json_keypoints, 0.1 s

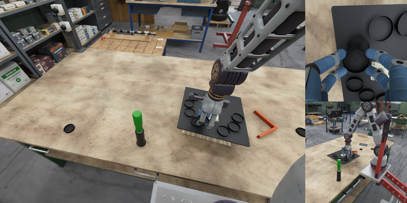R 658 51 133, 0 0 -100, 100 -10 0, 35, tips 19 -26 146, 18 25 146, -18 25 146, -18 -26 146. Base. Head 12 48. Camera 291 206 614, 66 14 -74, 20 -98 0
{"arm": {"points": [657.3, 50.7, 252.9, 630.4, 53.9, 132.8, 685.0, 48.6, 133.0], "thumb": [18.8, -25.5, 146.4], "index": [18.4, 25.3, 146.2], "middle": [-18.4, 25.1, 146.2], "ring": [-18.4, -25.8, 146.2]}, "base": [0.0, 0.0, 0.000], "head": [0.206, 0.838]}

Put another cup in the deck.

{"arm": {"points": [640.5, 8.5, 240.9, 621.1, 12.3, 120.9, 660.9, 5.6, 121.0], "thumb": [18.5, -16.9, 143.8], "index": [18.4, 12.2, 142.8], "middle": [-18.4, 12.7, 142.6], "ring": [-18.4, -13.4, 142.5]}}
